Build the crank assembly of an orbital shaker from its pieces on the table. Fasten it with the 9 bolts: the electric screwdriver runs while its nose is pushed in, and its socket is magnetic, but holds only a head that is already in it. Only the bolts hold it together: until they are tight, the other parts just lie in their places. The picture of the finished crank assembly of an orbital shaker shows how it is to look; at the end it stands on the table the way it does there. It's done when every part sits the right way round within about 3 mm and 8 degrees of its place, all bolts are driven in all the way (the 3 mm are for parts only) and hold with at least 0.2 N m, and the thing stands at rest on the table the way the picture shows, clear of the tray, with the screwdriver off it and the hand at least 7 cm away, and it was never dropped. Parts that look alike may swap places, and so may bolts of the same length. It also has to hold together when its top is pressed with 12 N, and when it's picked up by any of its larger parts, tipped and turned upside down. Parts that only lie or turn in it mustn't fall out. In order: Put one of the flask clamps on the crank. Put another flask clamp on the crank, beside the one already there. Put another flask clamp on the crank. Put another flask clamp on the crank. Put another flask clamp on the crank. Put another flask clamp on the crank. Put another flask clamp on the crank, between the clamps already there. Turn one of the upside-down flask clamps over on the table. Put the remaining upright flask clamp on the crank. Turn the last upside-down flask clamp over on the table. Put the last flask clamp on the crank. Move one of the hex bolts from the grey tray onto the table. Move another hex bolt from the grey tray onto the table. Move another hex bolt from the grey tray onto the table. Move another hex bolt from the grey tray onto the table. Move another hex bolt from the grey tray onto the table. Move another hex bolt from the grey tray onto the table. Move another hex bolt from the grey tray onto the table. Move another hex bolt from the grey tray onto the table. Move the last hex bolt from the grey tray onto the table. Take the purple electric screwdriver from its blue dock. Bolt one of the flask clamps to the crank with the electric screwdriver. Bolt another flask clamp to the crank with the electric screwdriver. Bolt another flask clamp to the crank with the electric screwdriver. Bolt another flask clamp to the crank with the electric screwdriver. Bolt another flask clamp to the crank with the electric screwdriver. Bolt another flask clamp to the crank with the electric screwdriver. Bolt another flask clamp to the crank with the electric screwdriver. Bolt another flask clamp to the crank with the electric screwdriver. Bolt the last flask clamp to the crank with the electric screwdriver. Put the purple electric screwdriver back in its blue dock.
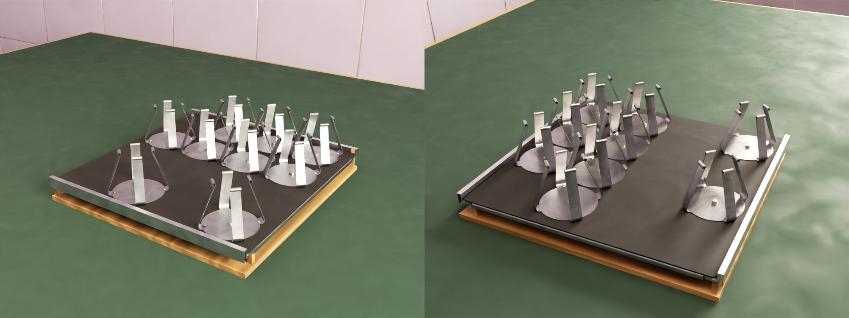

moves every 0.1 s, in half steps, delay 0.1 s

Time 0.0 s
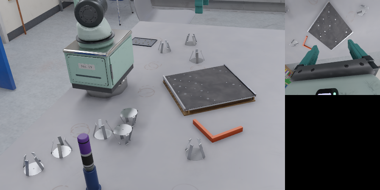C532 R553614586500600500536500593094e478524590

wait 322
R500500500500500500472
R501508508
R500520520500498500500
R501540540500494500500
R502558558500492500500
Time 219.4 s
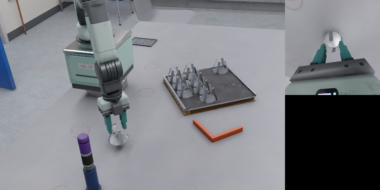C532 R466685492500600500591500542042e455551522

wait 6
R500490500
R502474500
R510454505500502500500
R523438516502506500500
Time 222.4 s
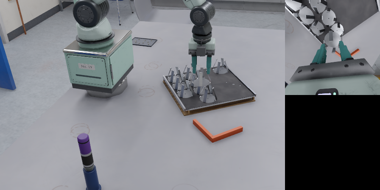C532 R553664552500600500596501474042e505544575

R587494559500520498500
R589496561500522498500
R589498559500520500500
R589498561500520500500
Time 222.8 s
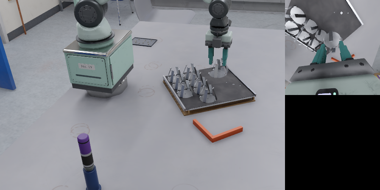C532 R571663564500600500591500460042e513550584

R580508552500518498500
R566522543500516498500
R549538532500512500500
R532548520500506500500
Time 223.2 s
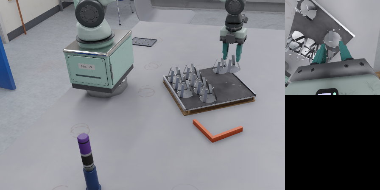C532 R584667574500600500586500449042e521560591

R519556511500504498500
R508560505
R502554504
R502542500e513526489
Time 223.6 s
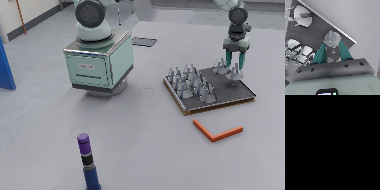C532 R587679575500600500585500448042e525568591

R502526498
R500512498
hold
hold
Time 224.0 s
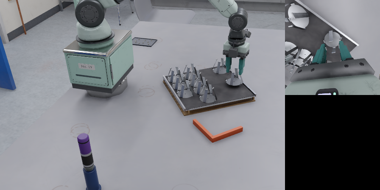C532 R587682575501600500585500448042e526570590

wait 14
R500502500
R500510500
R498516500
R498516500
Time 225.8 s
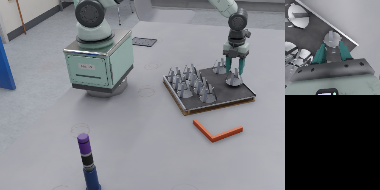C532 R587683575500600500585500448042e527571590

R498512500
R498510500
R500508500
hold
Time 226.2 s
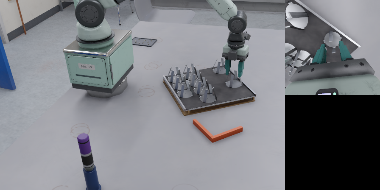C532 R587685575501600500585500448042e527572590

hold
hold
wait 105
R498506498500500500514
R498506498500500500511
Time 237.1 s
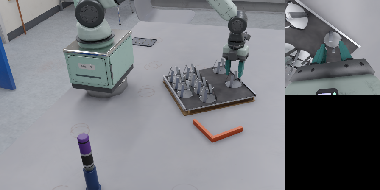C532 R587685575500600501585500448042e527572589

hold
hold
R502492502
R502476502
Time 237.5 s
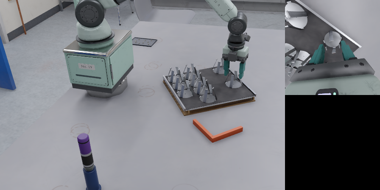C532 R586686575500600501585500448053e527573589

R500460500
R498450500
R493452509500494500536
R478464530500482500500
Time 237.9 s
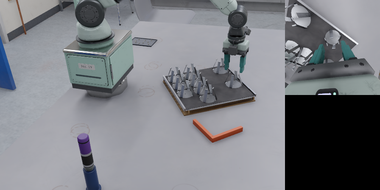C532 R586678575500600501585500448053e525568590

R464480555500466500500
R452492580500454500500
R447500588498446502500
R443504593500442502500
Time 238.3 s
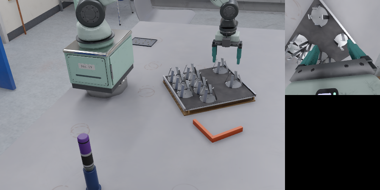C532 R578675587501600500596500471089e521560594

R439504593500440500500
R439506591500442500500
R441506591500442500500
R439508595500442502500
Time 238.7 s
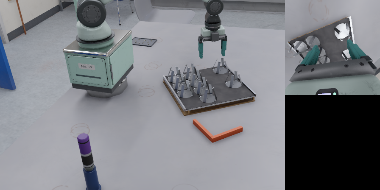C532 R564676608500600500598500518089e515552604

R441506595500442500500
R441506595500442500500
R441506597500442500500
R443508597500442502500
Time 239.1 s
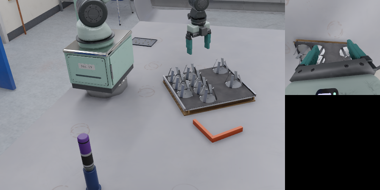C532 R552677628500600500583500556089e510550613

R441508595500442502500
R439510593500442500500
R437508593500442500500
R439508591500442500500e483504541
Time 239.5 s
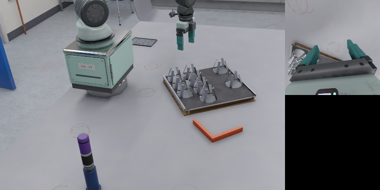C532 R540679647500600500553500585089e506550623

R441506591500442500500
R443504593500444500500
R439502597500442502500
R439502593500442502500
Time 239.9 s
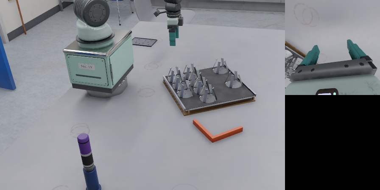C532 R527680666500600500514500599089e502551632

R439504593502442500500
R439506593502442500500
R439508593500442500500
R441508595500442500500
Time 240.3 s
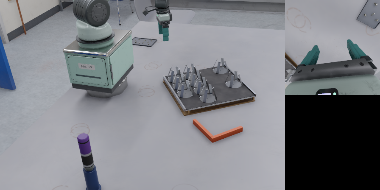C532 R516681682500600500478500597089e499553640

R441510595500442500500
R443508597500442500500
R443508597500442500500
R443508597502442500500
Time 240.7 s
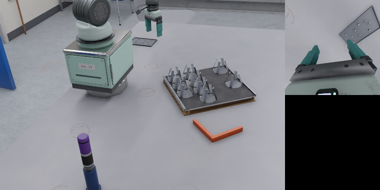C532 R504682702500600499441500581089e495560650

R445508593502442500500
R450504582500448500500
R455500570500458500500
R466500551500468500500
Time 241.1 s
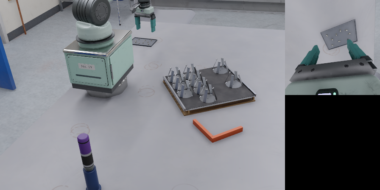C532 R493683719500600500415500552089e491568659

R478500532502480500500
R493502515
R498500504500498500500
R500500500
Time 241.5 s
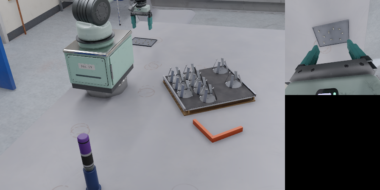C532 R490684725500600500409500541089e489572663

hold
hold
R500500500
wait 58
R500500500500498500460
R500504500500490500460
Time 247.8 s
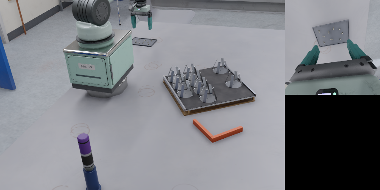C532 R490684725500600500409500541089e489572663

R502510500500478500460
R504520500500458500460
R508528499500442500460
R508532499500432500460
